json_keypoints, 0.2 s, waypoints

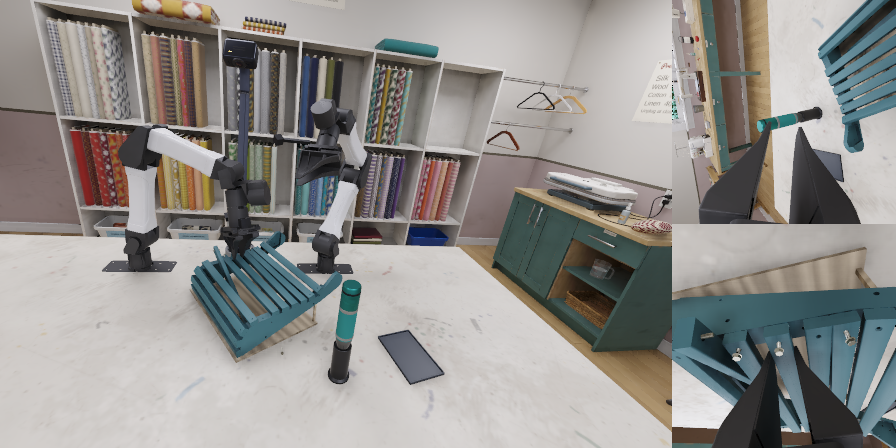R 152 13 99, 30 14 -94, -50 86 -3, 19. L 230 179 365, 77 -24 -59, -55 21 -81, 24. Camera 990 135 556, -91 18 -37, 15 98 11
{"right": {"points": [115.3, -4.6, 211.9, 161.5, -4.3, 99.4, 141.9, 29.3, 98.2]}, "left": {"points": [137.6, 207.4, 436.0, 218.2, 183.4, 347.7, 242.3, 174.1, 383.1]}}

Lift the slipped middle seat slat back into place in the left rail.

{"right": {"points": [114.9, -4.1, 211.9, 158.0, 1.0, 99.1, 144.1, 25.2, 98.4]}, "left": {"points": [137.6, 207.3, 436.0, 218.2, 183.4, 347.6, 242.3, 174.0, 382.9]}}
